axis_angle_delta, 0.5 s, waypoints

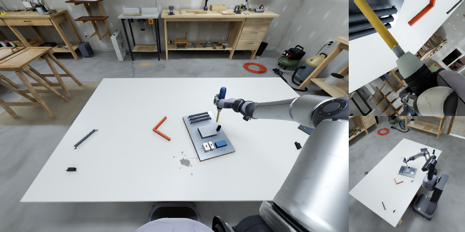R 638 -255 959, 97 0 -22, -5 98 -22, 0, tips 14 55 98, 18 61 105, 4 32 101, -10 44 100. Base. Head 0 50. Camera 129 -2 1406, 65 0 -76, 0 -100 0

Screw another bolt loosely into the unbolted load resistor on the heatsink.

position: 4.5 -0.5 -1.2; rotation: 0.47 -0.88 -0.03 9.6; thumb: 0.1 1.2 -0.7; index: -0.1 -0.7 -0.1; middle: 0.0 -0.3 -0.1; ring: 0.0 0.0 0.0
